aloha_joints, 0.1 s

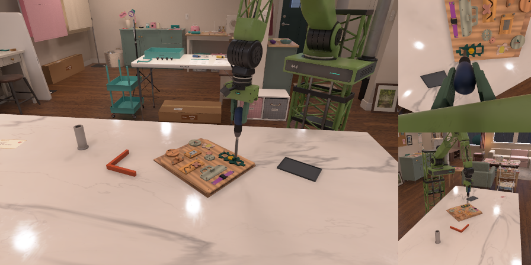R joints -4 47 116 1 15 -7, 777 48 200, 2 0 -100, 17 -99 0, 34. Torso joints 816. Base. Camera 1478 572 593, -62 -64 -45, -72 69 0
[-0.066, 0.826, 2.029, 0.013, 0.265, -0.115, 0.33, 0.816, 0.000, 0.000, 0.000]

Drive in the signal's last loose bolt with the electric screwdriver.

[-0.009, 0.815, 2.051, 0.009, 0.261, -0.176, 0.23, 0.816, 0.000, 0.000, 0.000]
